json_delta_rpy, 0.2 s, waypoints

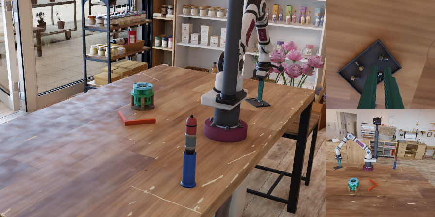R 6 -434 38, 1 0 -100, -10 100 0, 11. Camera -580 1514 665, 47 -82 -33, -86 -51 3

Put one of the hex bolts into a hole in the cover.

{"arm": {"position": {"x": 8.6, "y": 5.0, "z": 20.0}, "rotation": {"roll": -0.1, "pitch": -0.1, "yaw": 0.4}, "grip": 0.00}}
